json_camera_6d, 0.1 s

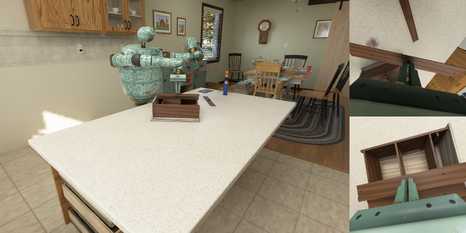R 22 -172 1379, -3 100 -8, -100 -3 6, 7. L 177 -393 1581, 21 98 4, 80 -15 -58, 7. Base. Camera 1240, 0 -94 -35
{"right": {"position": [0.022, -0.172, 1.379], "rotation": [-0.060, -0.084, -0.995, -0.998, -0.026, 0.063], "gripper": 0.007}, "left": {"position": [0.177, -0.393, 1.581], "rotation": [0.556, -0.155, 0.817, 0.803, -0.153, -0.576], "gripper": 0.007}, "base": [0.000, 0.000, 0.000]}

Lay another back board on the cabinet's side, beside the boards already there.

{"right": {"position": [0.021, -0.169, 1.375], "rotation": [-0.061, -0.085, -0.995, -0.998, -0.026, 0.063], "gripper": 0.000}, "left": {"position": [0.177, -0.393, 1.581], "rotation": [0.556, -0.155, 0.817, 0.803, -0.154, -0.576], "gripper": 0.000}, "base": [0.000, 0.000, 0.000]}
